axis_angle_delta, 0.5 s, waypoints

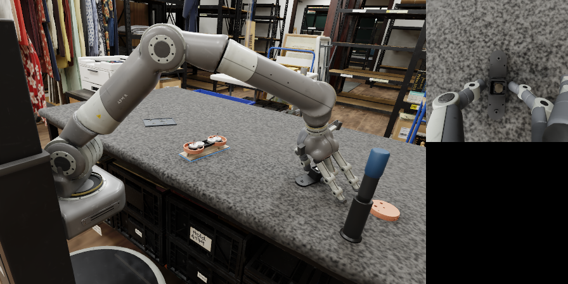R 556 -530 32, 40 -7 -91, -40 -91 -10, 47, tips 0 -36 176, 30 124 157, 0 34 178, -30 125 157. Base. Camera -236 -680 427, 75 53 -40, 60 -80 7

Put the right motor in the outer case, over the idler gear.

position: 0.0 0.0 0.0; gripper: 1.6; thumb: 0.0 2.5 -0.7; index: 0.0 -1.0 0.8; middle: 0.0 -3.5 -1.1; ring: 0.0 -1.0 0.9
